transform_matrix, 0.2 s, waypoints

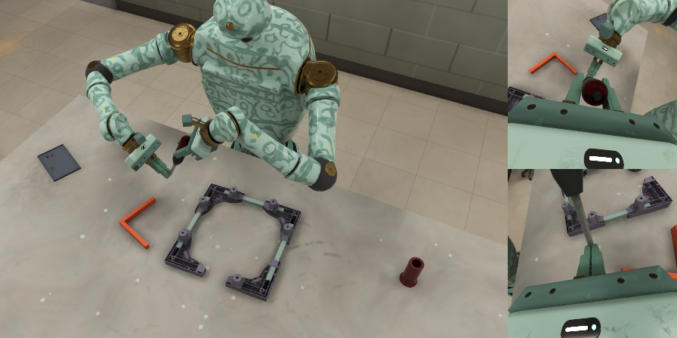R 501 -99 94, 0 79 -61, 100 0 0, 1. L 503 -28 239, 11 -76 -65, -96 -24 11, 32. Base. Camera 1201 548 1134, -60 -30 -74, -44 90 0
right matrix: 0.005 1.000 0.002 0.501 0.612 -0.005 0.791 -0.099 0.791 -0.003 -0.612 0.094; gripper: 0.001
left matrix: 0.236 -0.965 0.115 0.503 -0.610 -0.239 -0.755 -0.028 0.756 0.108 -0.646 0.239; gripper: 0.032
base: 0.000 0.000 0.000

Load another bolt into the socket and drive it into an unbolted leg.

right matrix: 0.007 1.000 -0.002 0.501 0.616 -0.003 0.788 -0.099 0.788 -0.007 -0.616 0.094; gripper: 0.015
left matrix: 0.230 -0.966 0.120 0.503 -0.611 -0.239 -0.755 -0.028 0.758 0.100 -0.645 0.241; gripper: 0.022
base: 0.000 -0.001 0.000
